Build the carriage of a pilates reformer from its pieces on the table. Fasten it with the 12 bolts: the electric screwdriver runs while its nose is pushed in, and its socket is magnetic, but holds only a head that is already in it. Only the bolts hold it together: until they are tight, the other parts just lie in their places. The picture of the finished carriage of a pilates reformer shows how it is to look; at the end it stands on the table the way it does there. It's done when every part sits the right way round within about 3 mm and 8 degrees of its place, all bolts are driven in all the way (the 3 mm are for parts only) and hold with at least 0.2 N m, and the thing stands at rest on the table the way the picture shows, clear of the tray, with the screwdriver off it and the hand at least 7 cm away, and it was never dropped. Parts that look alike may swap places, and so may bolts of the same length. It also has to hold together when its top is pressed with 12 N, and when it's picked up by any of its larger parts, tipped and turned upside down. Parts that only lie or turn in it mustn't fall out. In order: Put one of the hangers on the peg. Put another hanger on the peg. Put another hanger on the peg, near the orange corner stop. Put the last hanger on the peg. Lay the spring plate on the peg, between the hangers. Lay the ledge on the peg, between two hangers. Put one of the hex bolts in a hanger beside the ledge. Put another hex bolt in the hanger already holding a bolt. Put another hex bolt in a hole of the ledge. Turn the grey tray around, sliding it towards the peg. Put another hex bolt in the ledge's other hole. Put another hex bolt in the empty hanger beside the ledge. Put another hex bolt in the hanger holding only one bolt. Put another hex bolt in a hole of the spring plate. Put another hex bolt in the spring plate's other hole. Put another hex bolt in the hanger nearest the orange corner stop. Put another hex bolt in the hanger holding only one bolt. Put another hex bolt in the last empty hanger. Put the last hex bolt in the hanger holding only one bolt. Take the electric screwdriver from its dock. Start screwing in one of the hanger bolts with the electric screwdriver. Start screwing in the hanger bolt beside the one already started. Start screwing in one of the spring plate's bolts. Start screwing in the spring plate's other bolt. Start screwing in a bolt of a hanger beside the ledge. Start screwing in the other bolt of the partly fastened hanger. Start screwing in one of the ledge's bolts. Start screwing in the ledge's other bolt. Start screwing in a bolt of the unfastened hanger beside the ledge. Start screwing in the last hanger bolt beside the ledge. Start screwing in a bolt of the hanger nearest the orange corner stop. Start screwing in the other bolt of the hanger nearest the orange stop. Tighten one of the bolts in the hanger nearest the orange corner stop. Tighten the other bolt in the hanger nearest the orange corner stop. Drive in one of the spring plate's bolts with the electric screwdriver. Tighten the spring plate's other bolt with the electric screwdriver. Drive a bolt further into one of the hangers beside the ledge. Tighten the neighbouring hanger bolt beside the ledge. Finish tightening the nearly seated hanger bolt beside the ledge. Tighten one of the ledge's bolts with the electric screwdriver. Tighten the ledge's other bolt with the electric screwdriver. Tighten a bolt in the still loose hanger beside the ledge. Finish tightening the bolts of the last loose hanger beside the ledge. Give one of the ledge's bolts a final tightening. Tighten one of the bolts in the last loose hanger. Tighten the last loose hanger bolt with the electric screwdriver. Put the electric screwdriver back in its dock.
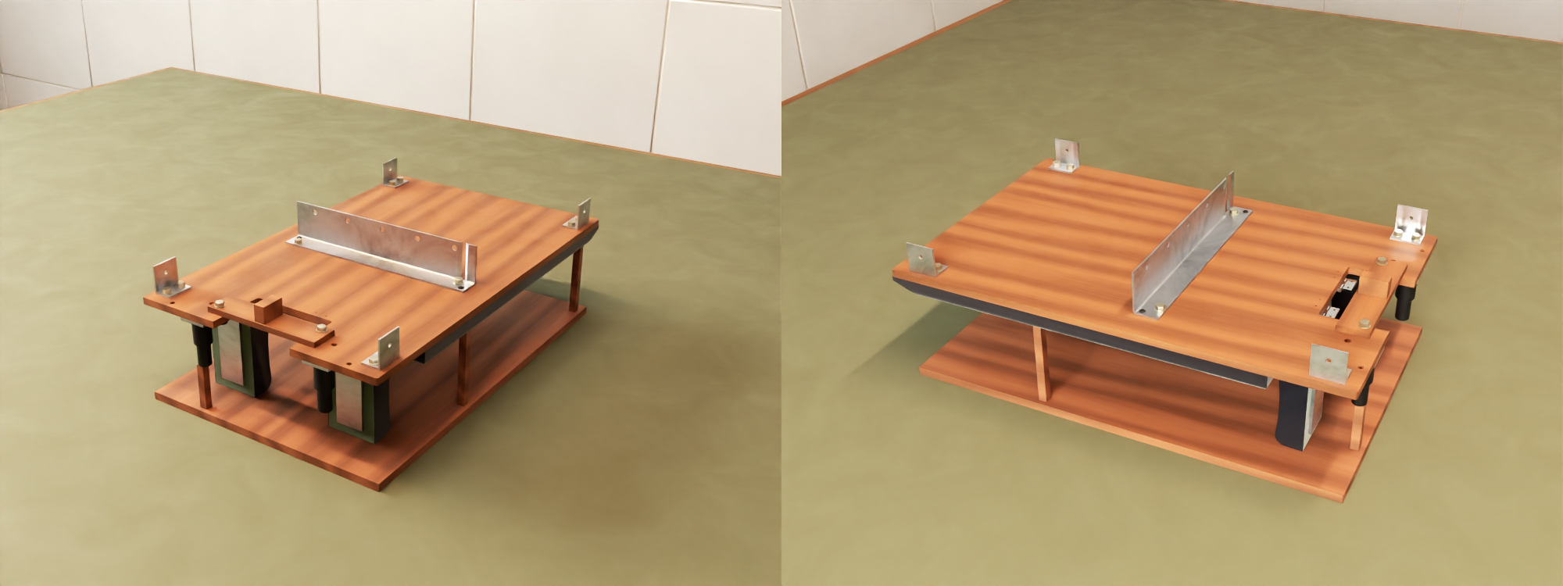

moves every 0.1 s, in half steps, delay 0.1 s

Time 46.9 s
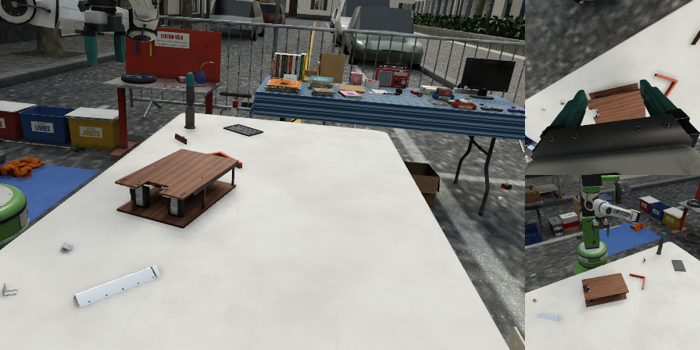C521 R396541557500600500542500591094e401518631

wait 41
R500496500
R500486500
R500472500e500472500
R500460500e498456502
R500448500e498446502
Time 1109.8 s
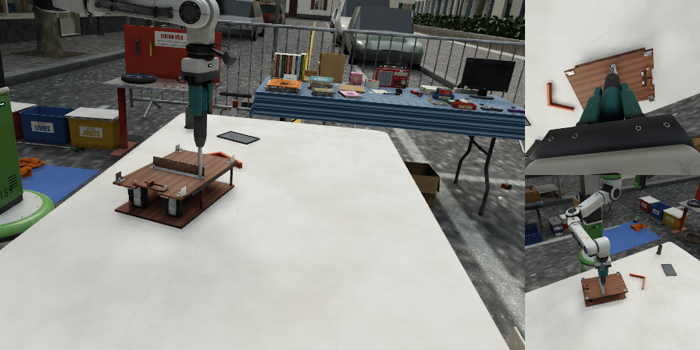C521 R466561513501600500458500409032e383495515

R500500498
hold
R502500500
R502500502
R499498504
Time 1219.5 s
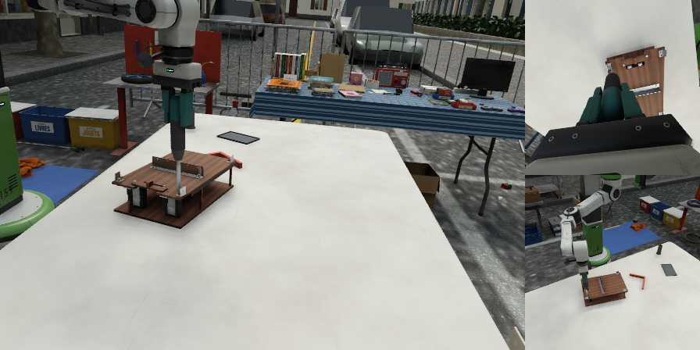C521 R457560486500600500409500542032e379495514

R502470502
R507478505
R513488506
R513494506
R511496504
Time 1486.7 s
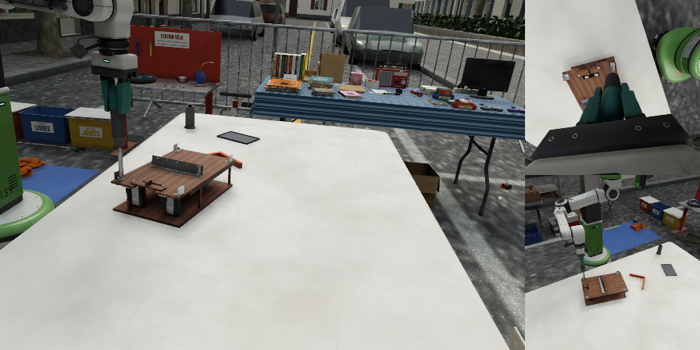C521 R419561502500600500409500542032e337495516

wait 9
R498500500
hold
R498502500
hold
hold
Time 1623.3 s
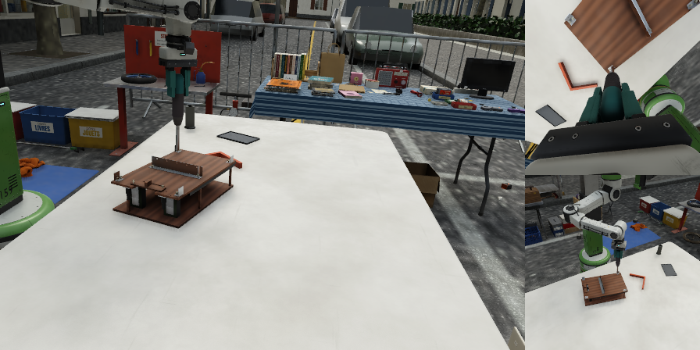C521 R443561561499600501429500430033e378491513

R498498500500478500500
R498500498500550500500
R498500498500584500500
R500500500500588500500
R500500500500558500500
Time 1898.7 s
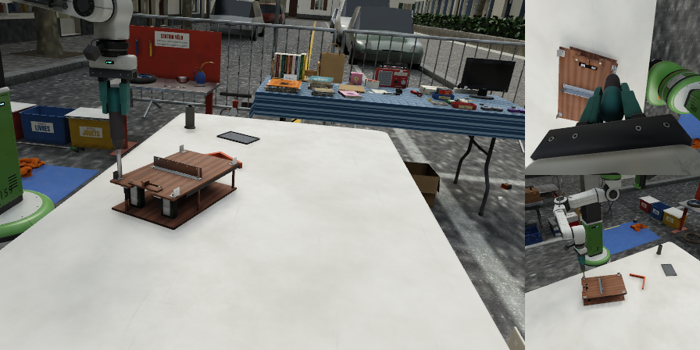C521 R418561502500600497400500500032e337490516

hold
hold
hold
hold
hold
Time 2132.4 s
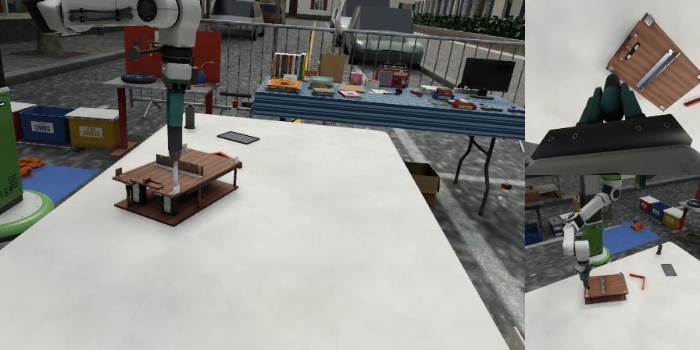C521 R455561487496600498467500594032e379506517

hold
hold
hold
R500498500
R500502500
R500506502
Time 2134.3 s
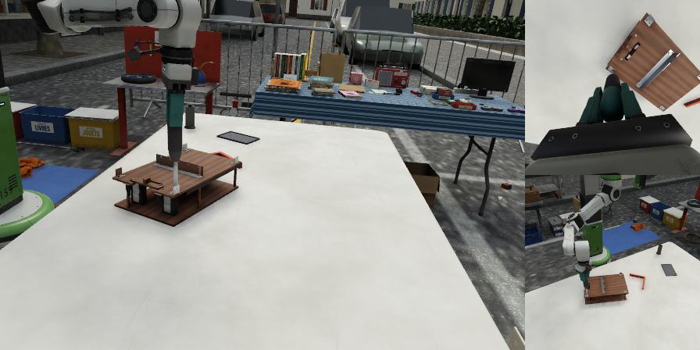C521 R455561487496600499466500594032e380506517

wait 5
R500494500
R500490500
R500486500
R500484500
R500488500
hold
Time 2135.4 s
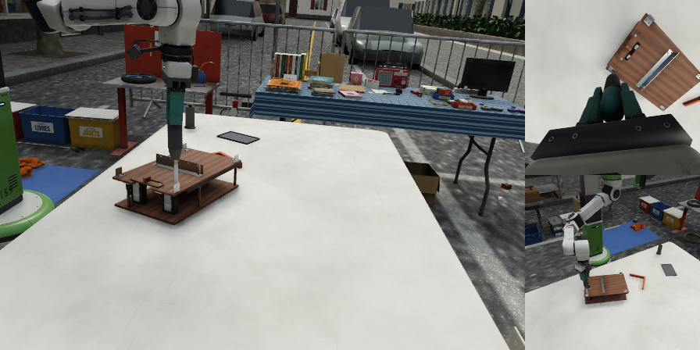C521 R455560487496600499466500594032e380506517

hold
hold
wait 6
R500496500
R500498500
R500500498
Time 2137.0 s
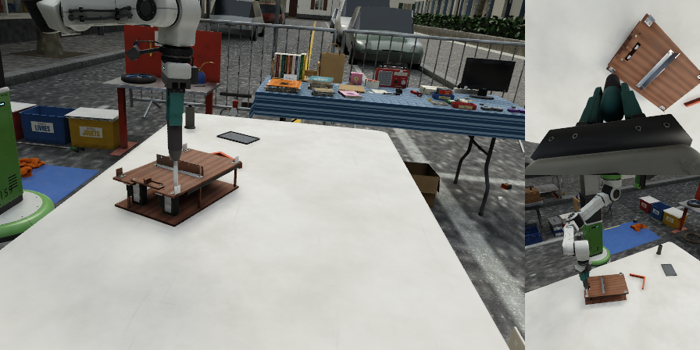C521 R455561487496600498467500594032e380506517

hold
hold
hold
hold
hold
hold
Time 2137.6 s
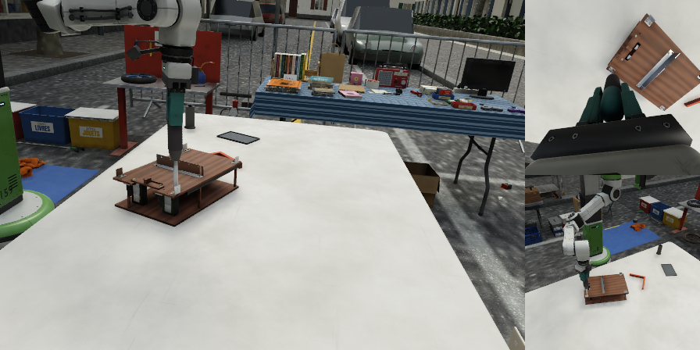C521 R455561487496600498466500594032e380506517

hold
hold
hold
hold
hold
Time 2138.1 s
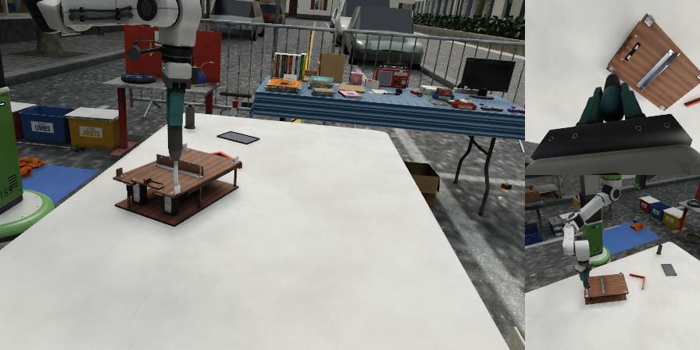C521 R455561487496600498466500594032e380506517

hold
hold
hold
hold
hold
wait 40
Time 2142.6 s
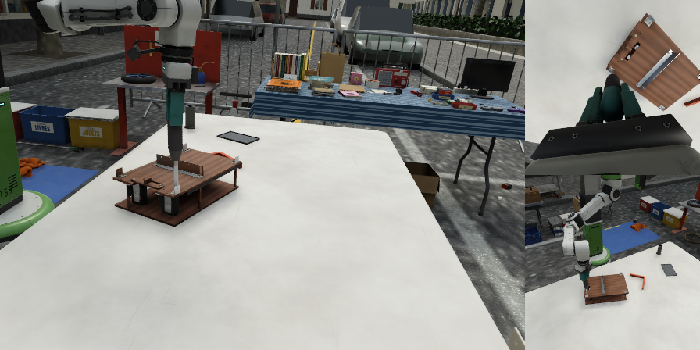C521 R455561487496600498466500594032e380506517

hold
hold
R500502502
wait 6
R500498500
R500488500
R500480500
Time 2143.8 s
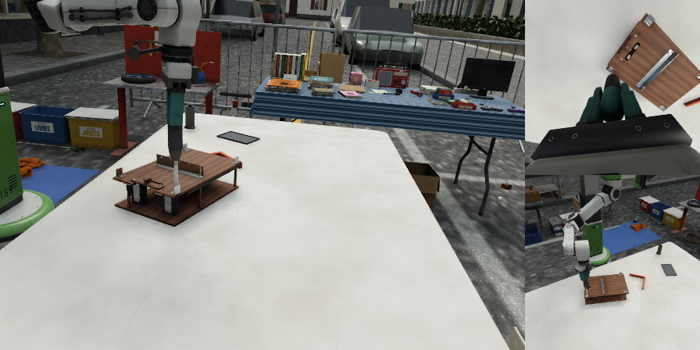C521 R455561487496600498466500594032e380506517

R500482500
hold
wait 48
R500494502
R498486502
R496478501
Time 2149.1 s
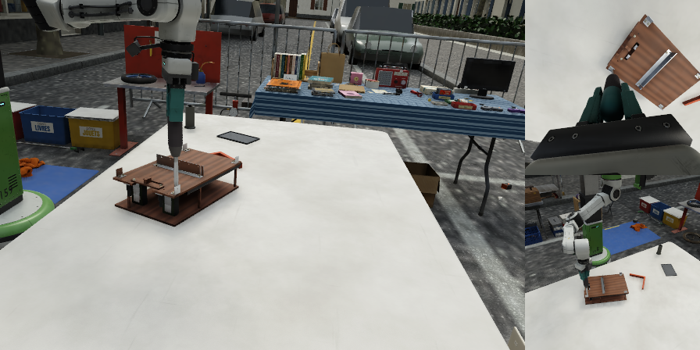C521 R455559487496600499466500594032e379505517

R496468501
R493464505500496500500
R484466507500486500500
R474474512500474500500
R462486518500460500500
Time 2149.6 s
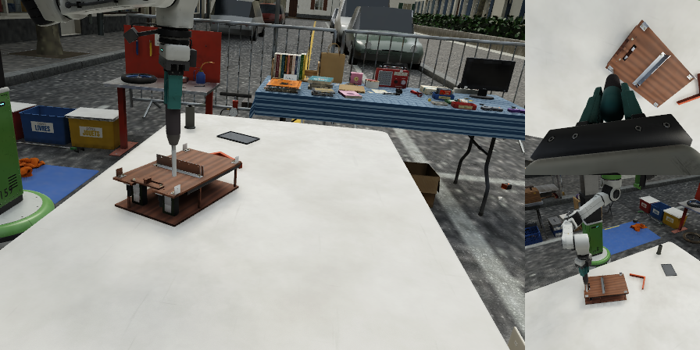C521 R453551488496600498462500593032e377502515

R453496522500448500500
R447498525502442500500e436492495
R445498527502440500500
R447498527500438500500
R448504530500440500500
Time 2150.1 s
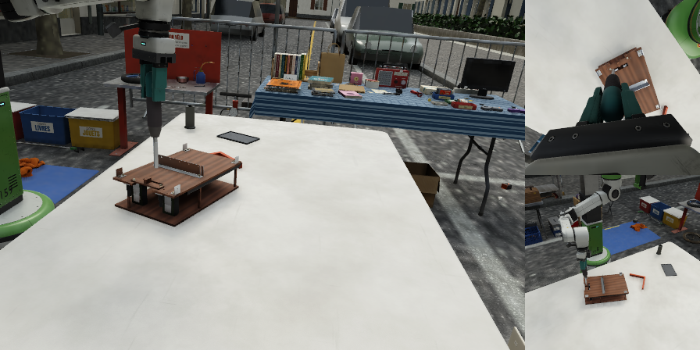C521 R440550494498600497424500565032e362501514

R451510526500444500500
R456516521502452500500
R469516515502464500500
R482514509500478500500
R493506505
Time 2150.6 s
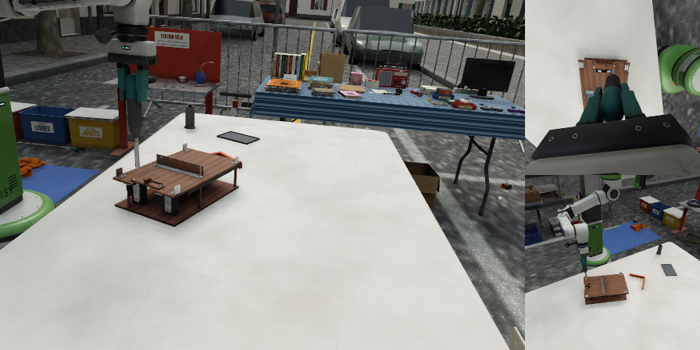C521 R428553501500600496403500522032e347503516

hold
hold
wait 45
R498498498
R498498487
R497502481500500502500
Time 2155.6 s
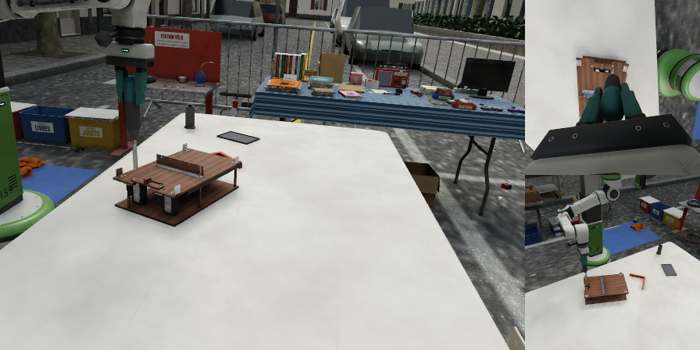C521 R427555501500600496402500519032e346503516

R496508487
R496516497
R498518502
R502516502
R502510500
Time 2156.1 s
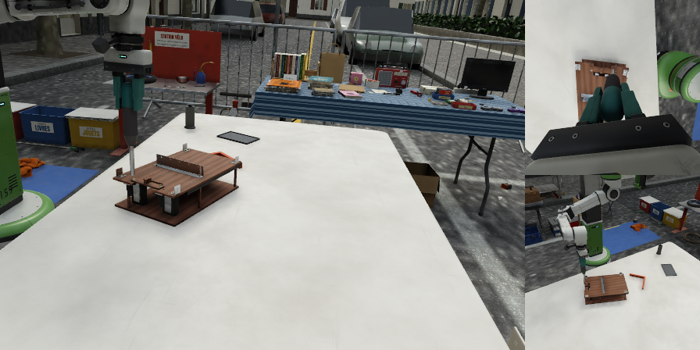C521 R427558499499600496402500519032e346504517

R500504500
R500502500
hold
hold
R498498500
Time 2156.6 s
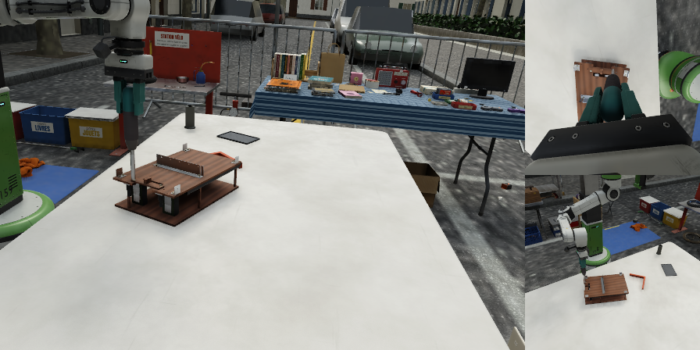C521 R427560498499600496402500519032e347505517

hold
hold
hold
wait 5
R500498500500520500500
R500500500500558500500
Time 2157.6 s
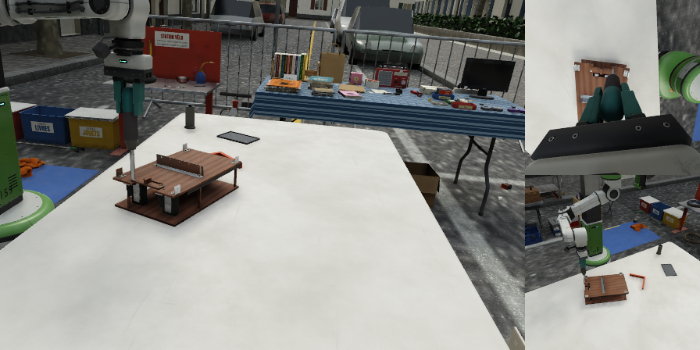C521 R427560498499600496402500520032e346505517

R500500502500584500500
R499500504500592500500
R499500504500550498500
R500500500500476498500
R500496498500426500500
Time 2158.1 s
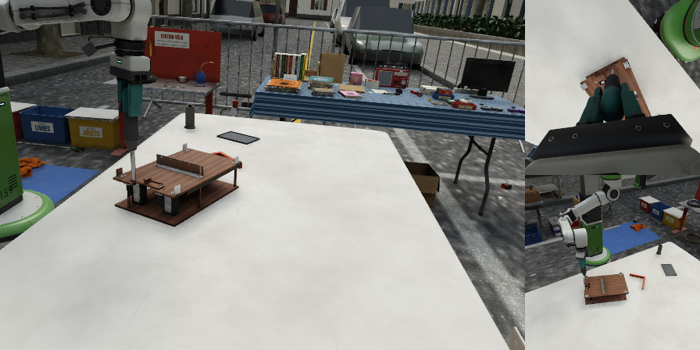C521 R427561499497600497427500568032e348509518

R500496498500410500500
R502496498500406500500
R502494498500406500500
R504494501500408500500e497486495
R504496501498408500500
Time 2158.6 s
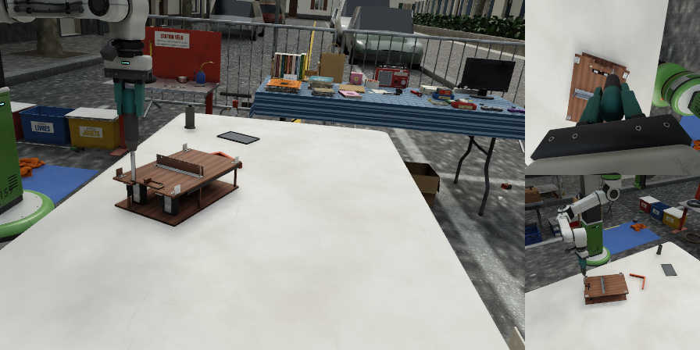C521 R427561498501600497400500490032e346504516

hold
R500496500500522500500
R498496502500576500500
R496496501498592500500
R496496501500572500500
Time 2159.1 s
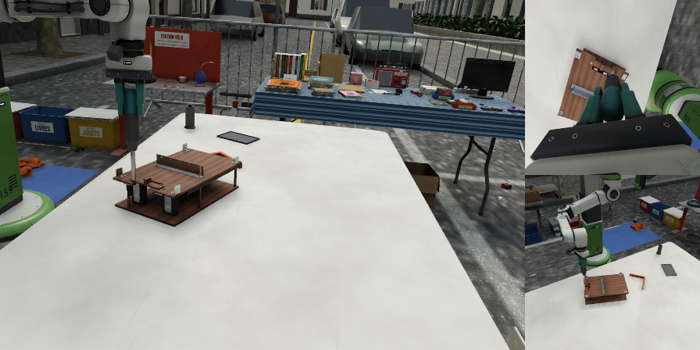C521 R427561499500600496400500495032e346503516

R498496500500534500500
R500496500500508500500
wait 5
R500498500
R500500502
R498504502
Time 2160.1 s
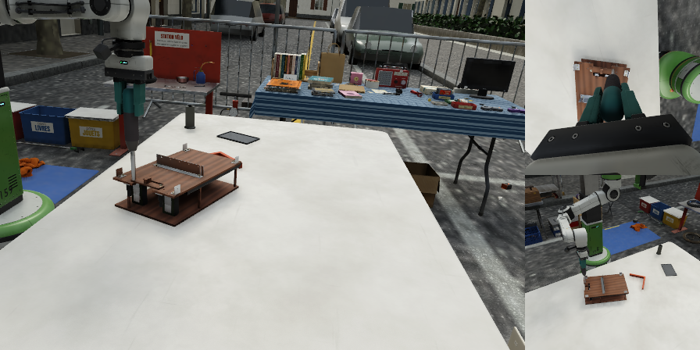C521 R427561499499600496402500518032e347505517

R498510500
R498512500
hold
R498500500
R498492498
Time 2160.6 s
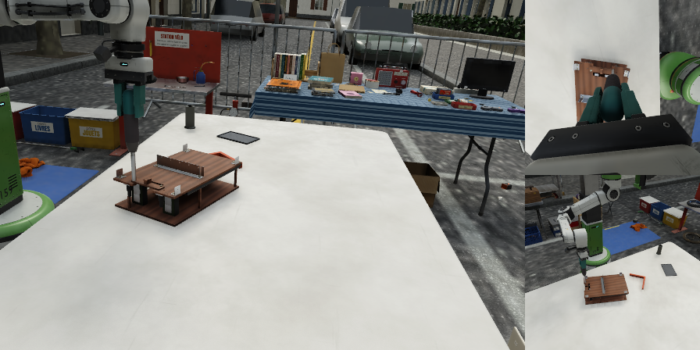C521 R427562499500600496401500517032e346505517

R498492500
hold
hold
hold
R500496500
hold
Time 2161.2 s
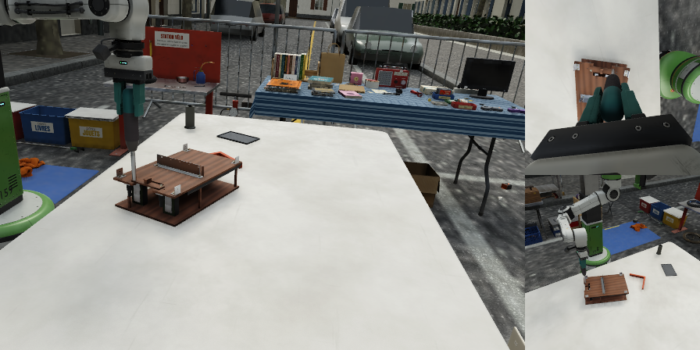C521 R427561499500600496402501518032e346505517

hold
hold
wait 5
R500498500500502502500
R498494500
R498490500
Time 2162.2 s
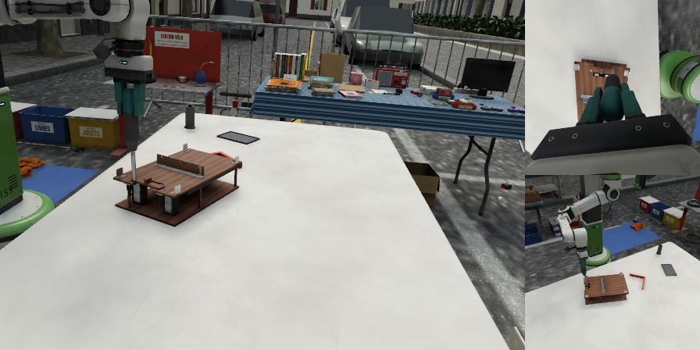C521 R427561499499600496402500519032e346505517

R498486500
R500484500
hold
hold
R498494498
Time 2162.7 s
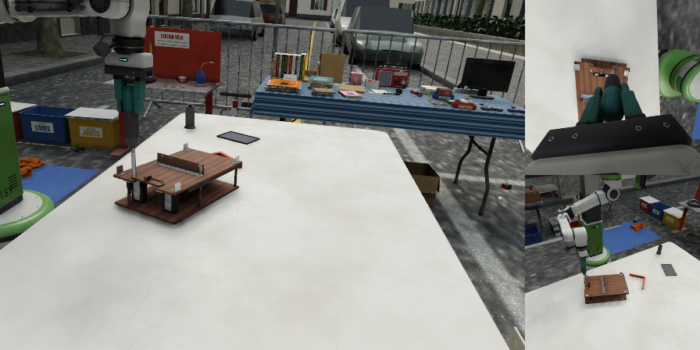C521 R427559499499600497402500519032e346504516

hold
hold
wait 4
R498498500
R498500500
R498500500
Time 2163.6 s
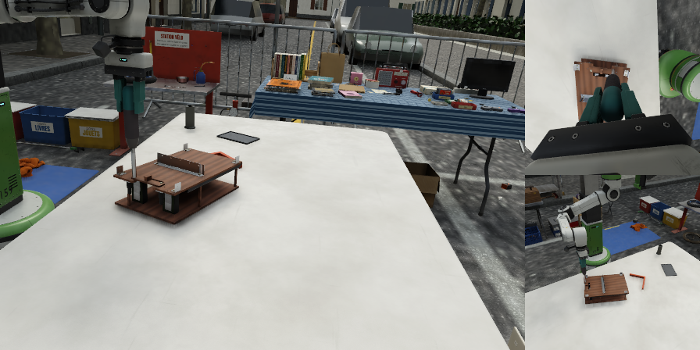C521 R427559499500600497402500519032e346504516

R500504502
R502504502
R502502502
hold
R500502500
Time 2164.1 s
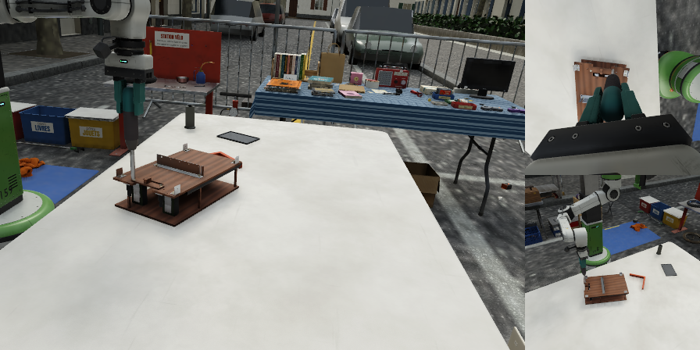C521 R427560499499600496402499519032e347504516

hold
hold
hold
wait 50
R500504502
hold
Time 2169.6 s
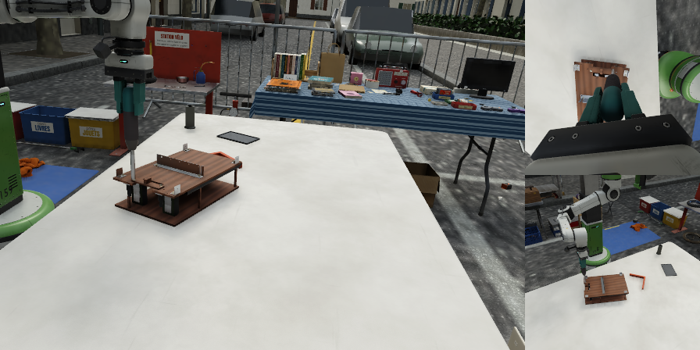C521 R427560498499600496402499519032e347504516

hold
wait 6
R500500502
R500490500
R500482500
R500482500e498500502
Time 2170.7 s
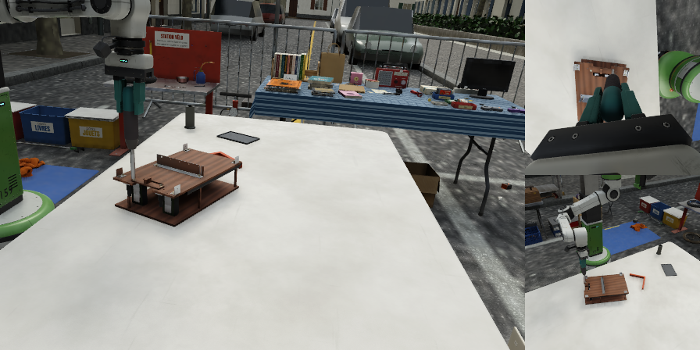C521 R427559499499600496402499519032e347504516

hold
hold
hold
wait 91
R502494500500498500500
R504488503
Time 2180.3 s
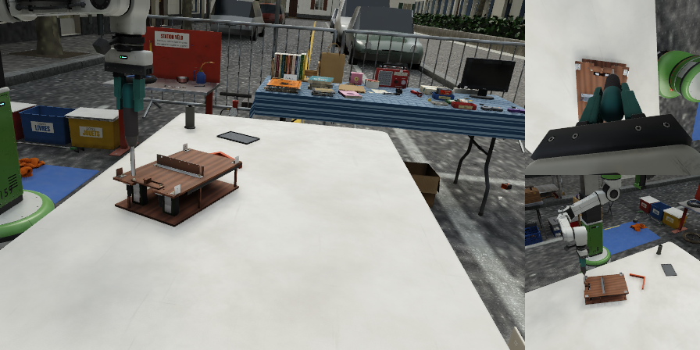C521 R427558499499600496402500519032e347504517

R512480510500496500500
R526474523500494500500
R543472534500490500500
R557476544500486500500
R566480552500484500500
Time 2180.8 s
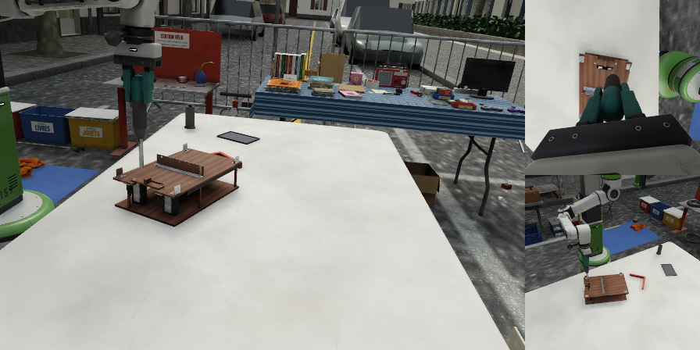C521 R431554502499600496401500515032e352502515

R568478554500482498500
R568474554500482498500
R566476552500484500500
R564486552500484500500
R564502552500484500500
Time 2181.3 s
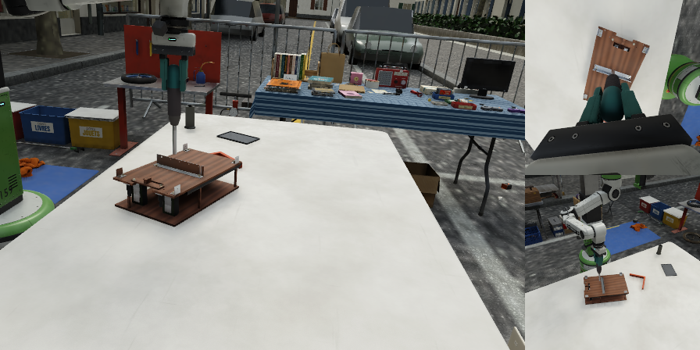C521 R449548516500600496400500499032e369498514

R566516554500482500500
R566526554500482498500
R566528552500484498500
R566522552498484500500
R568512554498482500500
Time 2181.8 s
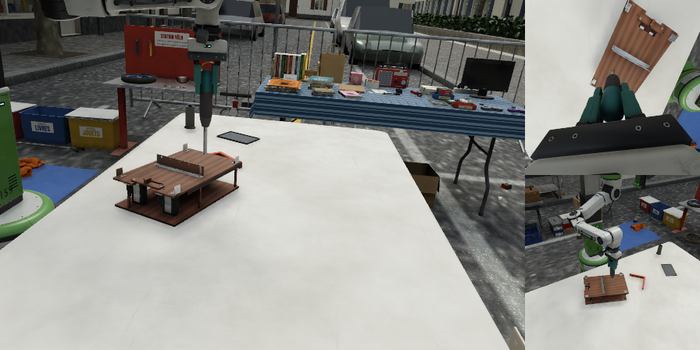C521 R467552530501600496401500483032e388499517

R566500552500482500500
R557494544500486498500
R541494533500490498500
R523498520500492500500
R508498510
